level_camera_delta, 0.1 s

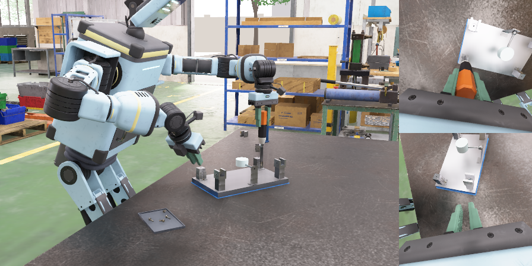R -10 411 1392, 36 79 50, 81 1 -59, 15. L 244 351 1694, 0 100 -1, -86 0 -51, 30. Base. Camera 558, 0 22 97, 100 0 0

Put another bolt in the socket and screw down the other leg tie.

R500500500 L499508501500500500470
